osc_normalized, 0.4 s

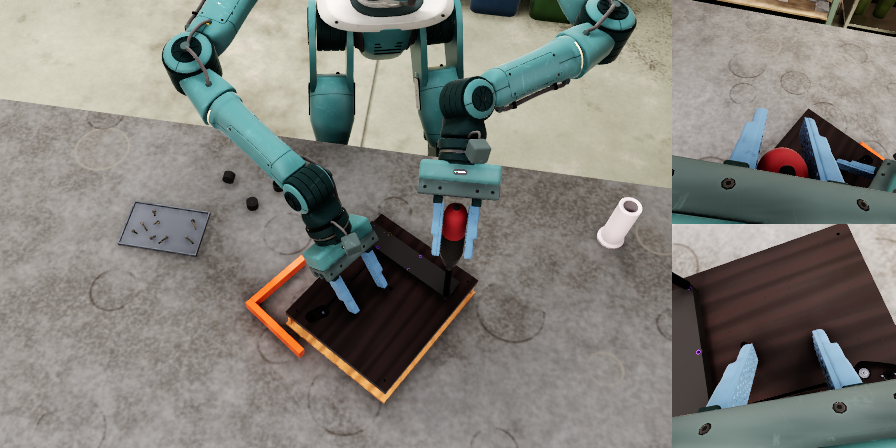R 652 -137 826, 49 39 -78, 63 -78 0, 56. L 684 -25 1004, 81 -17 -56, -26 -96 -8, 34. Base. Camera 1154 -239 1830, -54 6 -84, 10 100 0

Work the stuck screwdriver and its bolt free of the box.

[0.000, 0.000, 0.000, 0.000, 0.000, 0.000, -0.02, 0.000, 0.000, 0.000, 0.000, 0.000, 0.000, 0.82, 0.000, 0.000, 0.000]
